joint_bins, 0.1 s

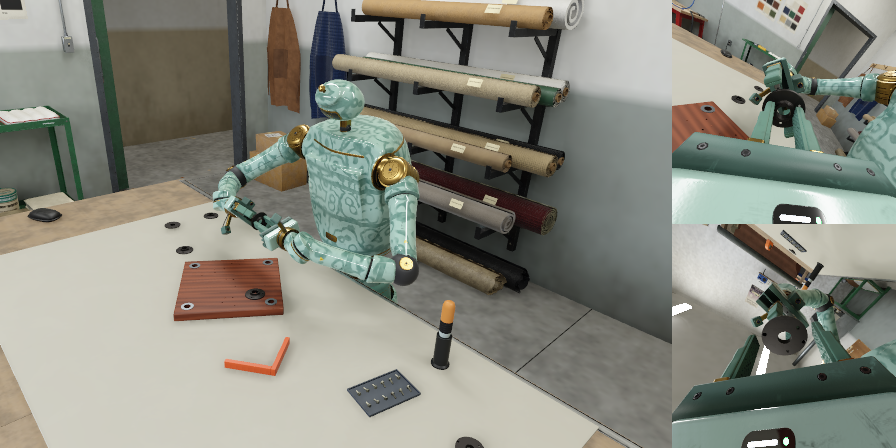R joints 57 44 -60 111 151 -40 66, 460 -6 202, 0 100 1, -71 0 -70, 74. L joints 49 41 -48 111 142 -48 -43, 461 15 203, -1 -100 1, -96 1 27, 27. Torso joints 230. Base. Camera 1249 1229 863, -61 -67 -42, -75 66 4

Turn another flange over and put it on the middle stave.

127 129 129 128 129 127 128 172 127 129 129 128 129 127 127 0 128 128 128 128
